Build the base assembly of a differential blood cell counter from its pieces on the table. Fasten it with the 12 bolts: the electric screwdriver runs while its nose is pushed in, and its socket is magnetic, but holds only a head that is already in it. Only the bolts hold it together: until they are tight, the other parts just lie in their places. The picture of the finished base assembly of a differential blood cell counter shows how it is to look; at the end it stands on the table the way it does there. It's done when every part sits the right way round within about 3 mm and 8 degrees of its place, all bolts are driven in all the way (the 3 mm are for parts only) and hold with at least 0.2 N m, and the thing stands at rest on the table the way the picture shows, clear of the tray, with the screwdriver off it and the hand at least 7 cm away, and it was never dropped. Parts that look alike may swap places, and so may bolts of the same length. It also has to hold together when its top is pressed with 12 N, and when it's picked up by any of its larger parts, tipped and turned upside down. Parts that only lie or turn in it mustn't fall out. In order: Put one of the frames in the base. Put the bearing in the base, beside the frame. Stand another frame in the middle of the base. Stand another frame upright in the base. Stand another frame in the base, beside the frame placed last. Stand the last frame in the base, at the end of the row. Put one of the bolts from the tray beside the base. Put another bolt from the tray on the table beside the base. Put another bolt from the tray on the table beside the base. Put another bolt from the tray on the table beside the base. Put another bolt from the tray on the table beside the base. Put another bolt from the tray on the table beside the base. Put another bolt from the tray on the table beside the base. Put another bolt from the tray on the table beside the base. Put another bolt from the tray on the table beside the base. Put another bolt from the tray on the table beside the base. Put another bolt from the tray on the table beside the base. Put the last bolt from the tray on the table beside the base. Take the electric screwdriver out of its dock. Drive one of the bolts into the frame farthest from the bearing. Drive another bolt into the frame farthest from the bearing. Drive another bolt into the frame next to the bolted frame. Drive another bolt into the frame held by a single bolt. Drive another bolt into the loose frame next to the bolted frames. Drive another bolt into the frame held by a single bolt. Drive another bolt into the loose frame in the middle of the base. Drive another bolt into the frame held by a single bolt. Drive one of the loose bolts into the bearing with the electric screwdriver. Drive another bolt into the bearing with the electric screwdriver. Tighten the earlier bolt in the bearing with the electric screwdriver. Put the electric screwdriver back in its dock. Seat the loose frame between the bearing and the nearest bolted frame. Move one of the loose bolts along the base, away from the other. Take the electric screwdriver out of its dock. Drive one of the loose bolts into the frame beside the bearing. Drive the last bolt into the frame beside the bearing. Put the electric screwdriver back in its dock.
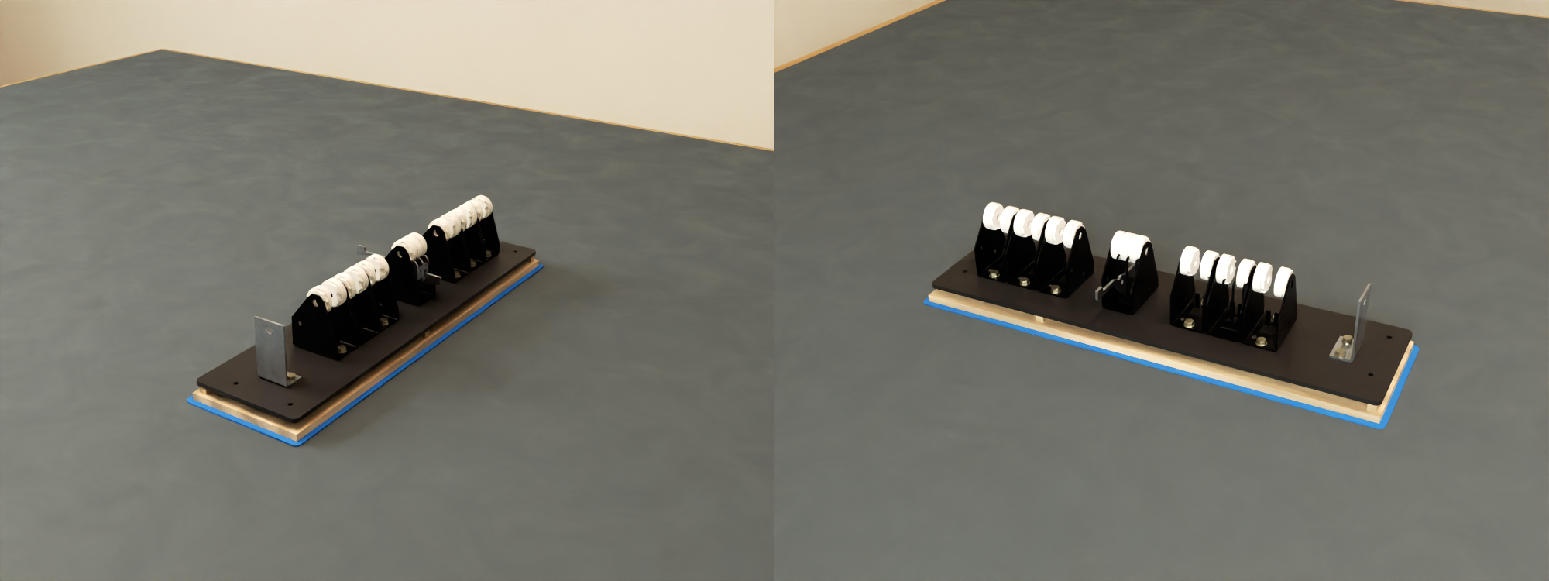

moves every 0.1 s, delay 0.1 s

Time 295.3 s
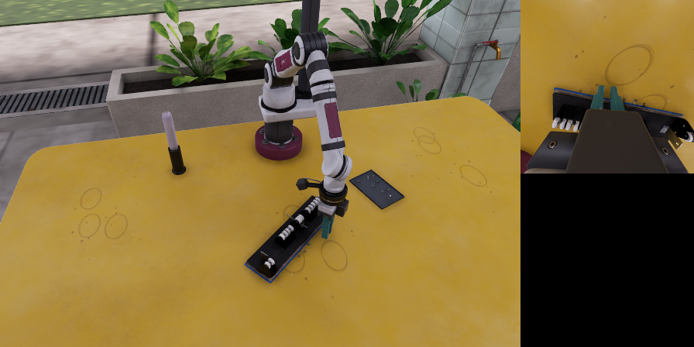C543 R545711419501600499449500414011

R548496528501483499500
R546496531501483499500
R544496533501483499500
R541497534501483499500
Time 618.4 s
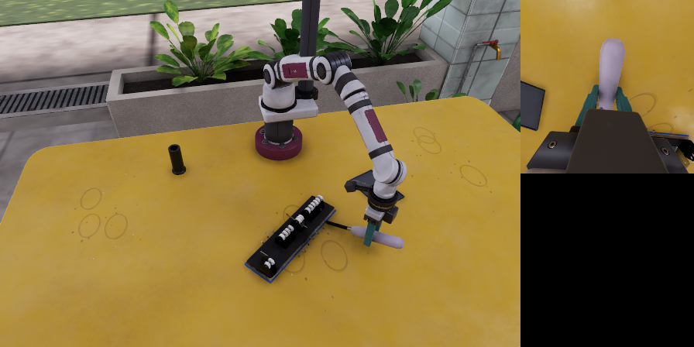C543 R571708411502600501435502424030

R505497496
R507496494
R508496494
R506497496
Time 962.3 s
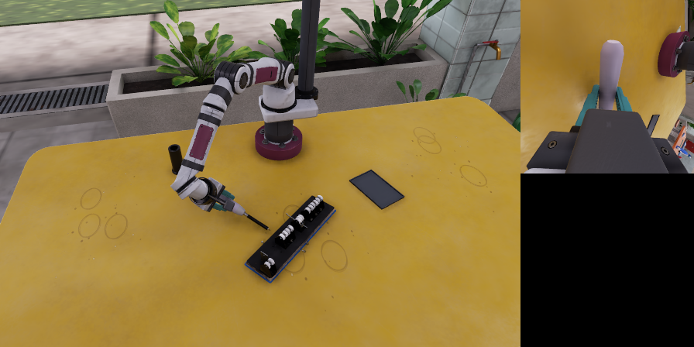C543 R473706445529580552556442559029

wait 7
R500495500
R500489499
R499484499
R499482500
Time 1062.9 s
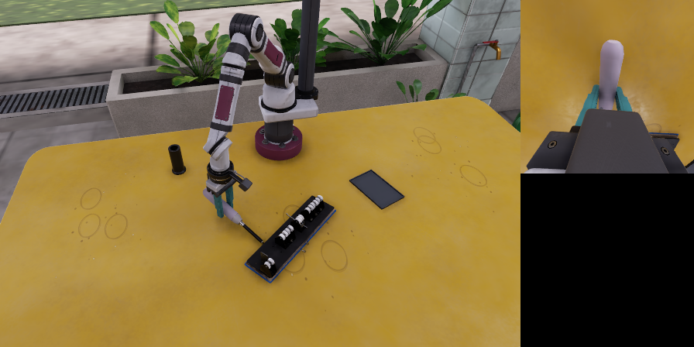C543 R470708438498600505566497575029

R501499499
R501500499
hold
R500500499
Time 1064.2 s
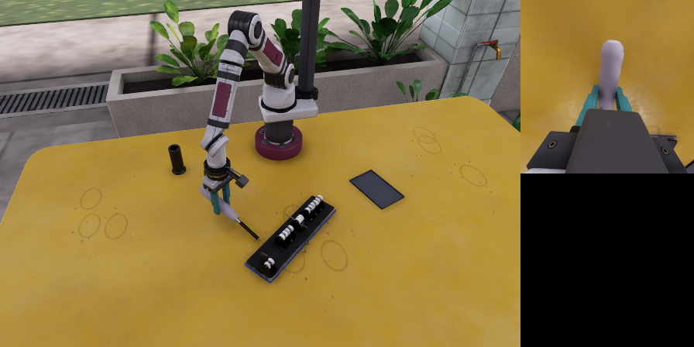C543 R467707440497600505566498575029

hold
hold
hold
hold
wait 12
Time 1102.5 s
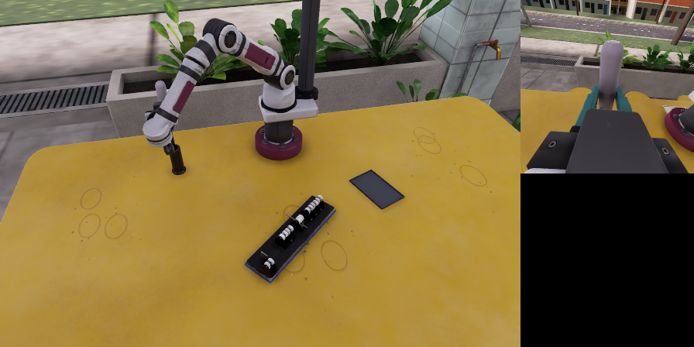C543 R425655499484529594599502516029

R500531500
R500532500
R500531500
R499526500
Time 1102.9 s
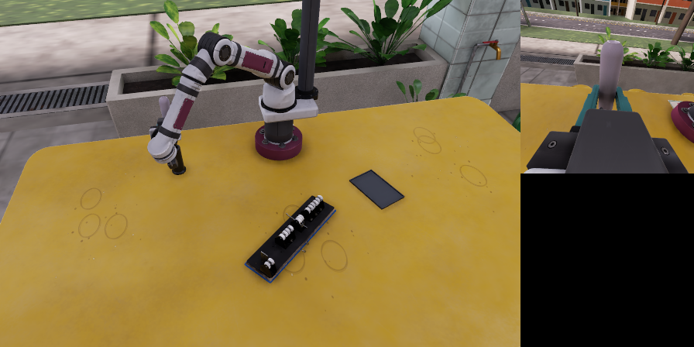C543 R425668500484529594599502516029

R499520499
R500513499
R500508500
R500504500
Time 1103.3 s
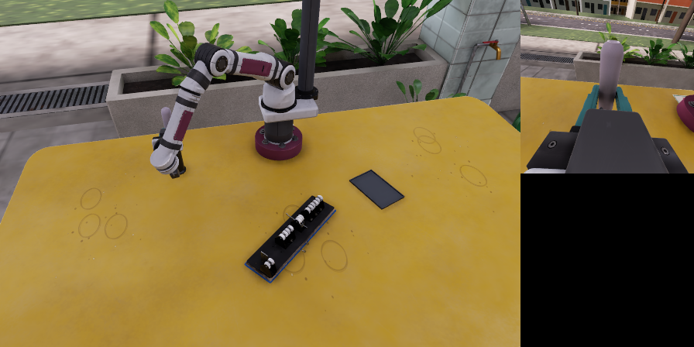C543 R425676500484529594599502516029

R500505500
R500505500499500500500
R500506500
hold
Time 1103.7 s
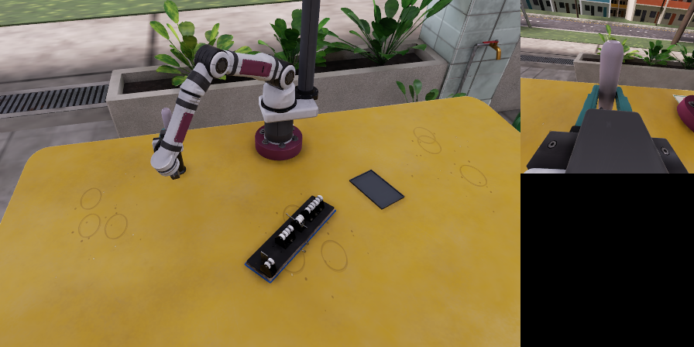C543 R425676499484527595599503516029

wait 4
R500507501498500499521
hold
hold
R499504501
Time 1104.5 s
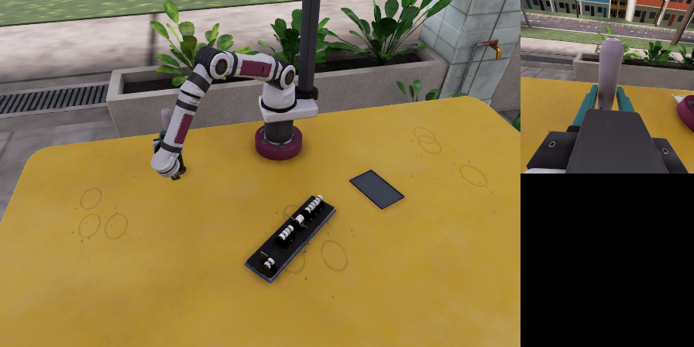C543 R425678500484528595599502516049

R500500500498500500500
hold
R500499496
R501499490
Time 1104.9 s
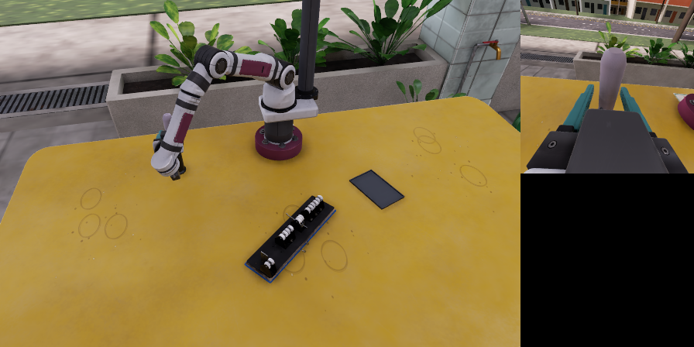C543 R425678499484529594599502516050

R502499483
R504499477
R504498474
R504498476
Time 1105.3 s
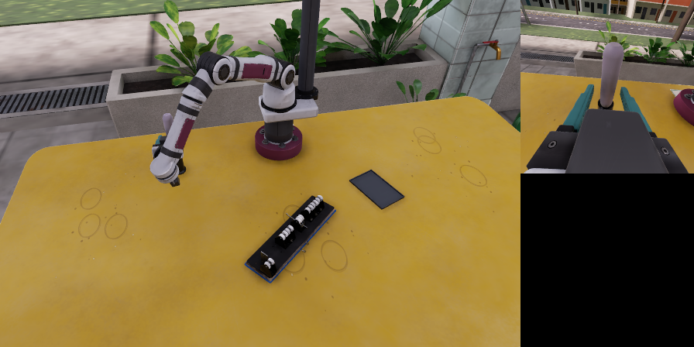C543 R426677491484529594599502516050

R503498483
R501499493
hold
R500500500
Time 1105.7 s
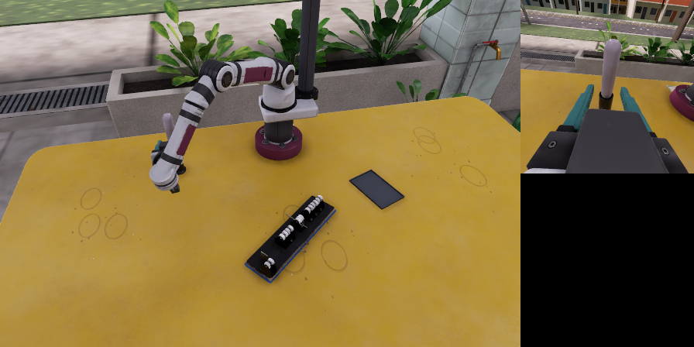C543 R427677485484529594599502516050

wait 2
R501500494498497498500
R502501480495492493500
R504503466491487487482
R508506455489482483500
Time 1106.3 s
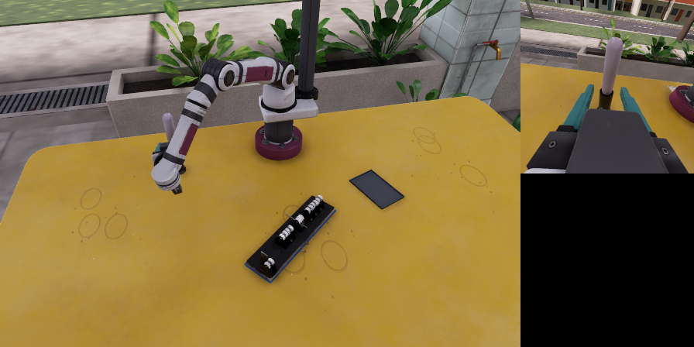C543 R428677481480534592598498521050

R512508449488479481500
R514509447489477480500
R517510449490476480500
R520510451490476480500
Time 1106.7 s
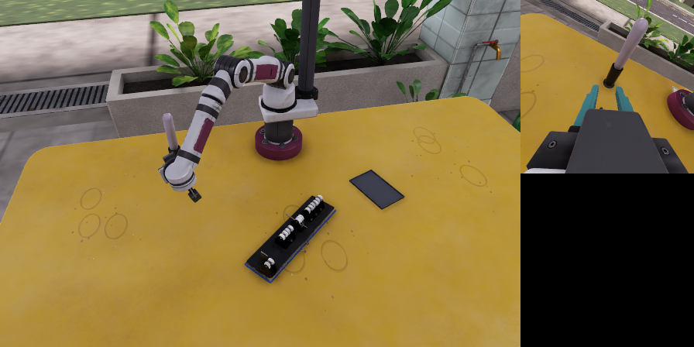C543 R432681460467555577583479551032

R523508452490476481500
R526508452491475481500
R528507452492475482500
R531505454493475482500
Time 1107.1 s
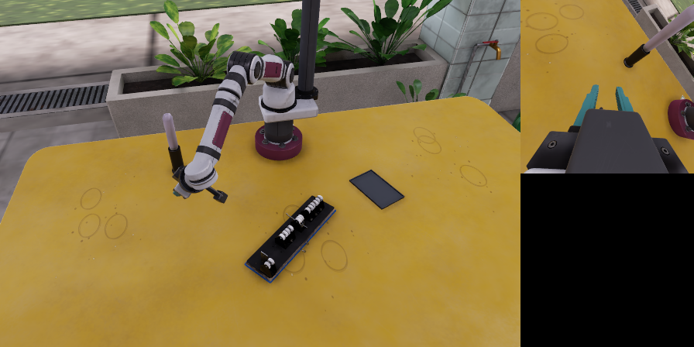C543 R443685436461576552546467583032

R535505456493475482500
R537506461493475483500
R538506463493475484500
R540506463494474484500
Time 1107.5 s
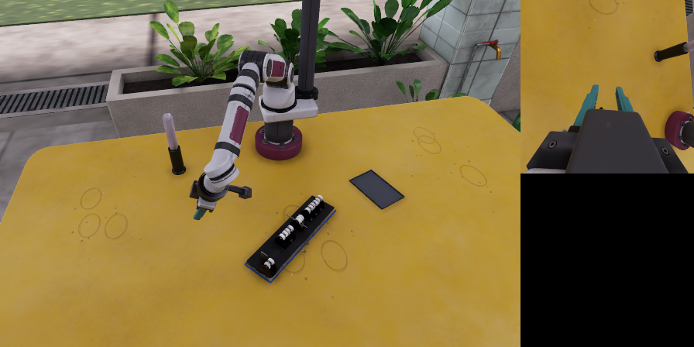C543 R459688417466589531503469595032

R542506465494474484500
R545505467494475484500
R547504469495475485500
R547505471495475486500
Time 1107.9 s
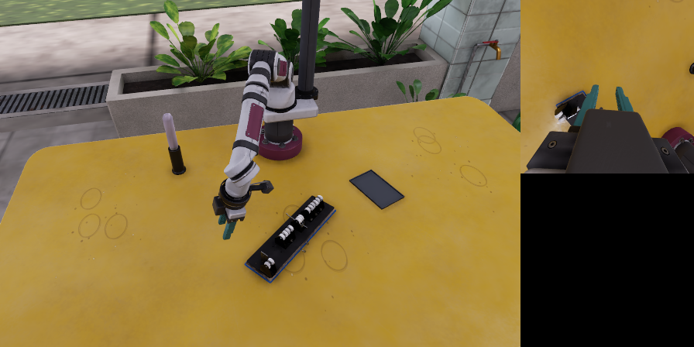C543 R475690404477596515466478591032

R547507474494475486500
R548509477495476486500
R539512482496481489500
R521519490497490493500
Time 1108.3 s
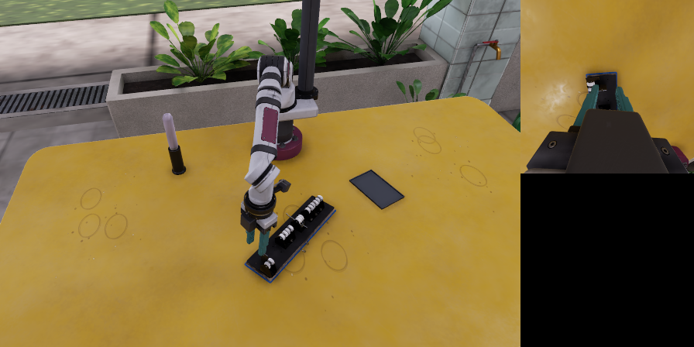C543 R499693392495600502429495571032

R507519496498496496500
R502510498
R500503499
hold
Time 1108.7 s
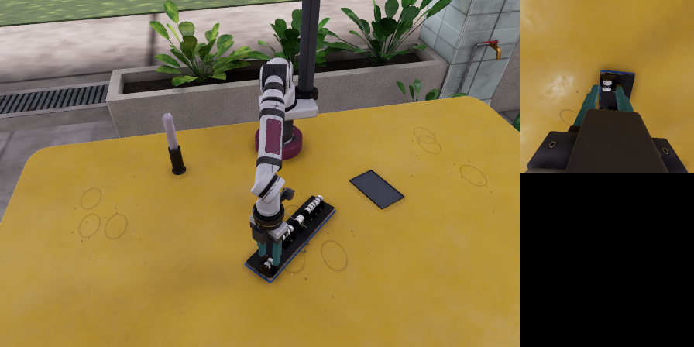C543 R502699390500600500425500566032

R500500500
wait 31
R500501500
R499507500
R499512501500499500500
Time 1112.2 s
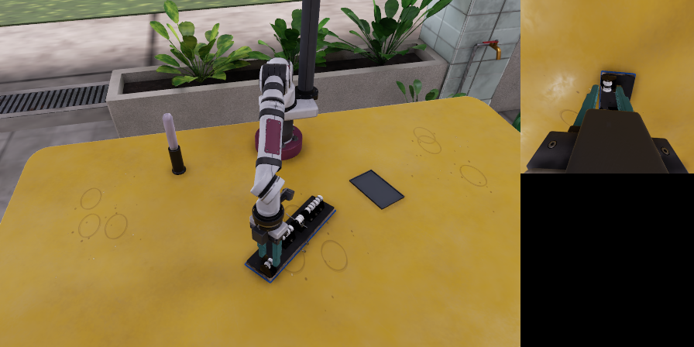C543 R502700390500600499425500566032

R499511500
R500508499500499500500
R500506500
R500504500
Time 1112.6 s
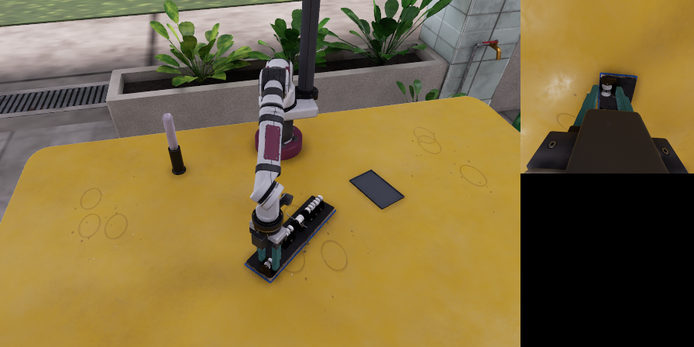C543 R502704390500600500424500565032

hold
R500501499
R500501500500500500468
hold
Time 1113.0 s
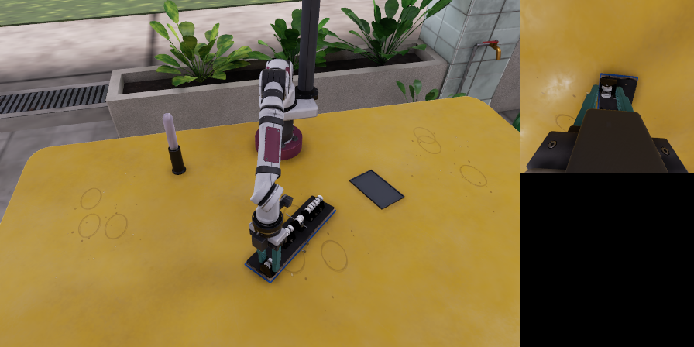C543 R502705390500600499424500565032

hold
hold
hold
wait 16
R500497500
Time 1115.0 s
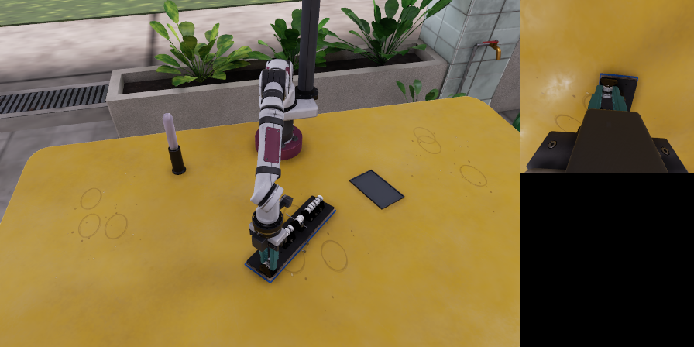C543 R502705390500600500424500565018

R500492500
R501483500
R502473501
R502471505
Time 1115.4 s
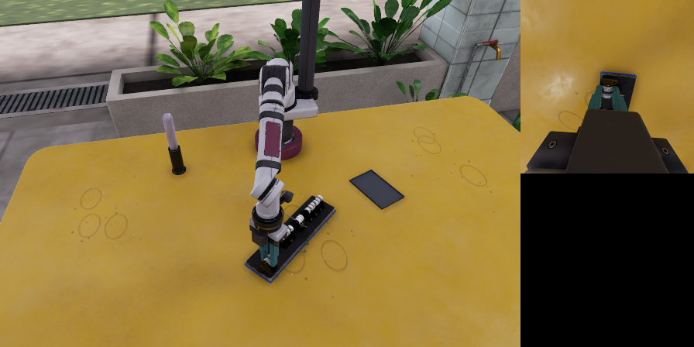C543 R502698390500600499424501565018

R504478513
R507487523
R509493532500501499500
R509504533
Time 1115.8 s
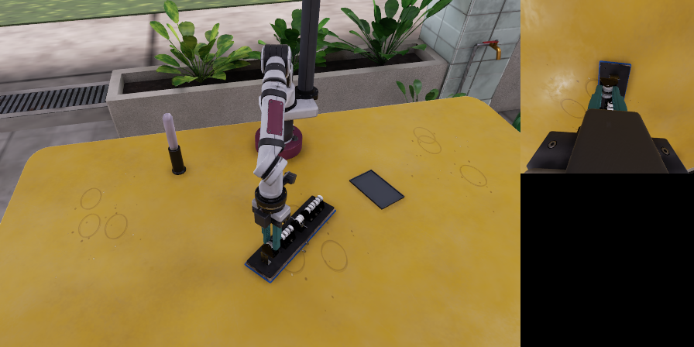C543 R504691397500600498424501565018

R508519524501501499500
R506527512
R503525504
R500517501
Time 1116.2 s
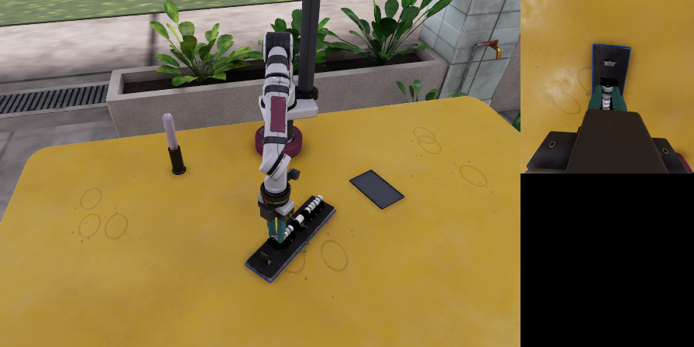C543 R507701405501600499425501566018

R500508500
hold
hold
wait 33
R500496500
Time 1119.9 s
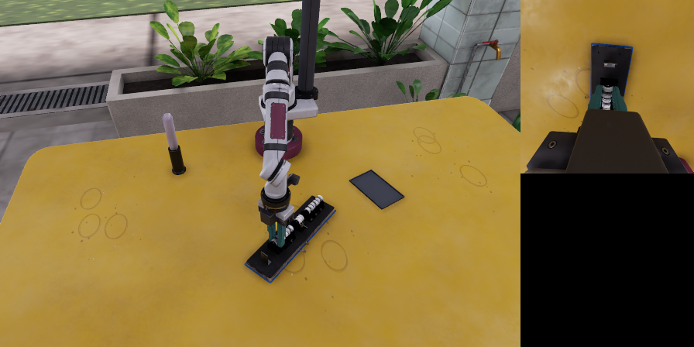C543 R507703405501600499425502566018

R500489500
R500482500
R499477500
R492483506502500499500
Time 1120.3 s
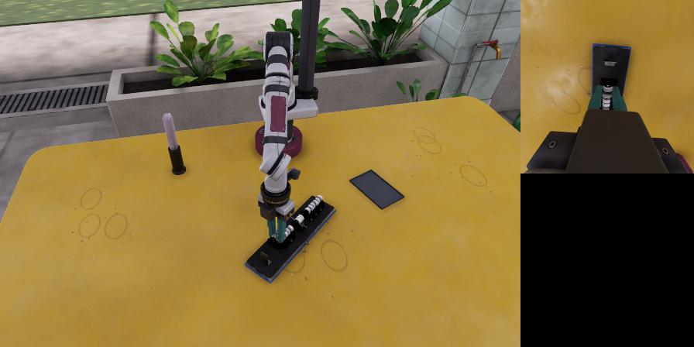C543 R507697405501600498425502566018

R481494514504500498500
R470506522505500496500
R463515530507500495500
R466520530507500495500
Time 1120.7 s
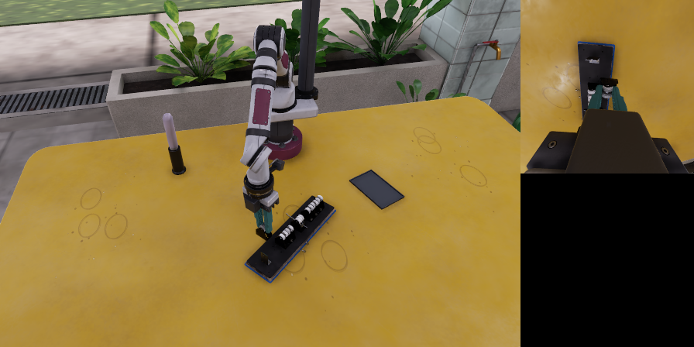C543 R497696413506600504425502566018

R474523524505500496500
R485522515503500498500
R494517506
R499512501501500500500
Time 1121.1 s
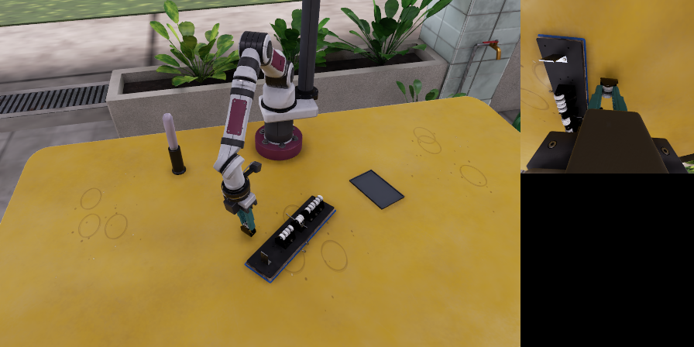C543 R488705421512599510425502567018

R500508500
R500505500
R500502500
hold
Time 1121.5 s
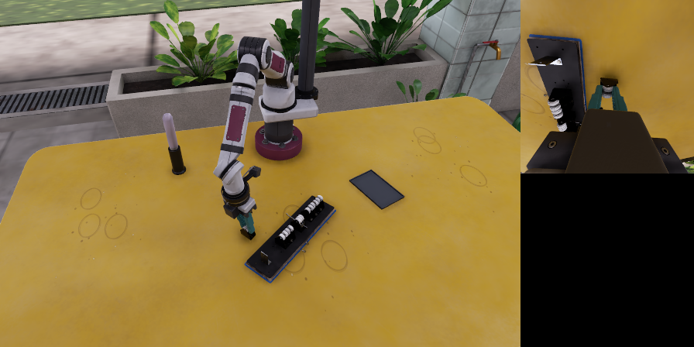C543 R488708421512599511425502567018

R500500500
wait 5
R500500500500500500515
R500500500500500500514
hold
hold
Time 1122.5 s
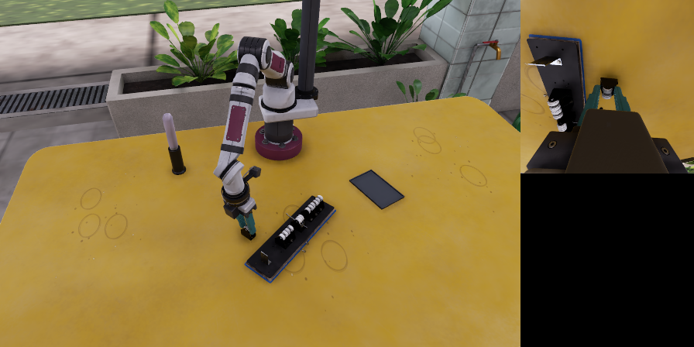C543 R488708421512599511425502567032

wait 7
R500497500
R500493499
R500490500
R500489500499500501500
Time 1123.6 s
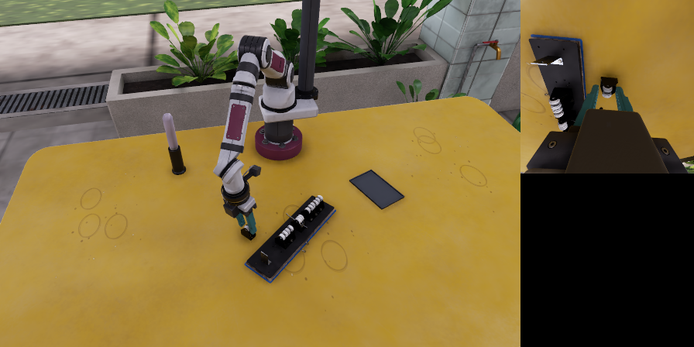C543 R488706421512599511425502567032

R500490500496499504500
R501493499494499507500
R500497499493499508500
R500500499494499506500
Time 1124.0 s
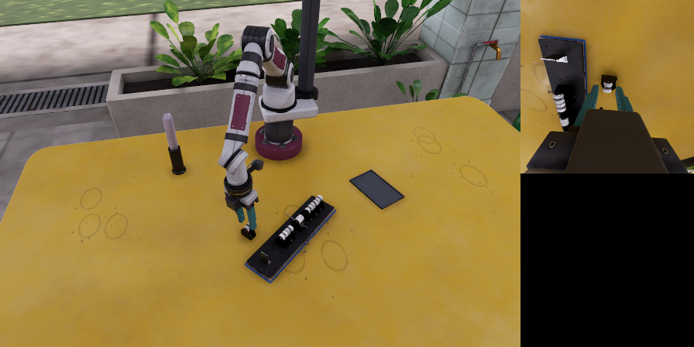C543 R488703421506600505425501566032

R500500500496499503500
hold
hold
hold
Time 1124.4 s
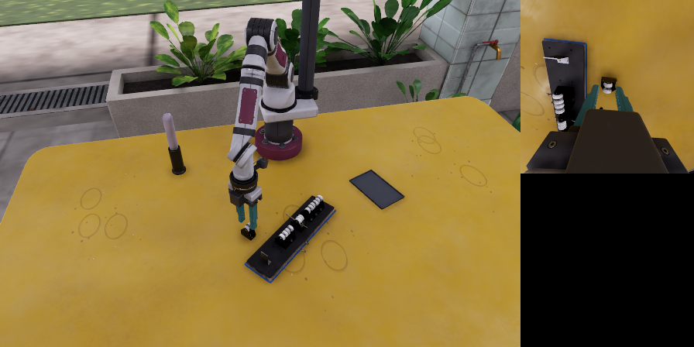C543 R488703421500600499424501565032

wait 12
R500504501500501501500
R501509504500502501500
R501510504501502500500
R500509502
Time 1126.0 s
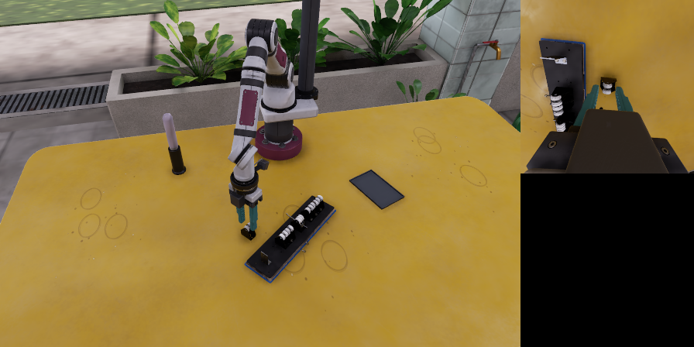C543 R488705422499600499425500566032

R500507501
R500504500
R500502500
R499502500
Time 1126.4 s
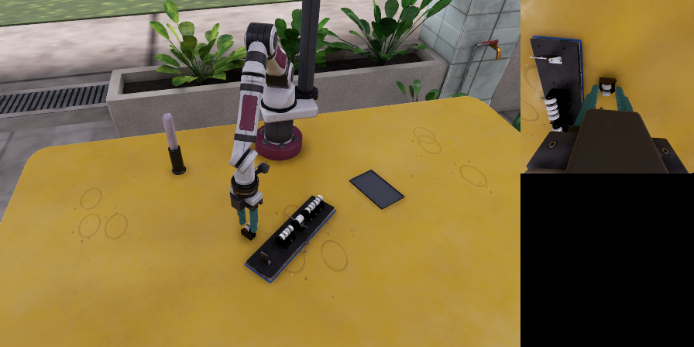C543 R488708422499600500426500567032

hold
R500501499
R500500499499500500468
R500500500
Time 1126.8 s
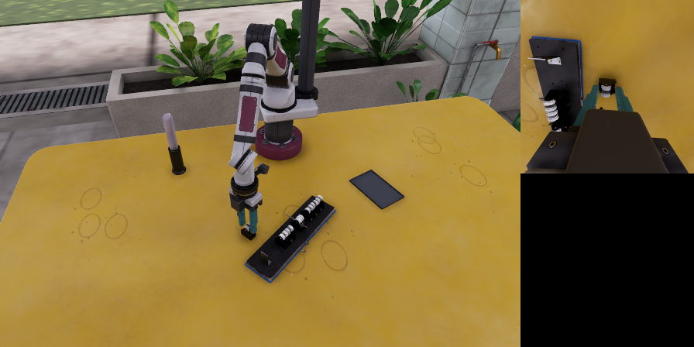C543 R487709422499600500426500567032

hold
hold
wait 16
R500500500
R500497500
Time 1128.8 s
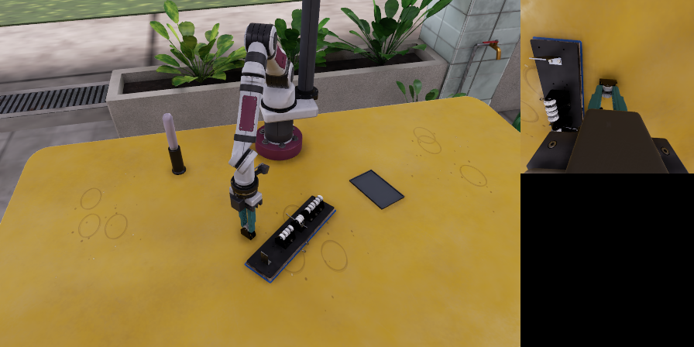C543 R487708422499600499426500567018

R500492499
R500488499
R501486498
R508482491501500500500
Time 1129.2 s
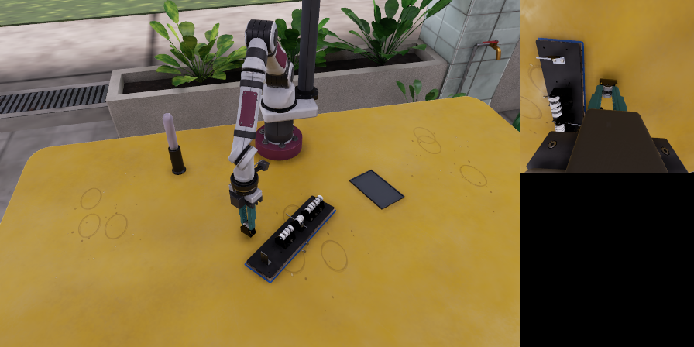C543 R488705422499600499426500567018

R517479483
R525477474500499501500
R531479468500498500500
R534493470500498500500
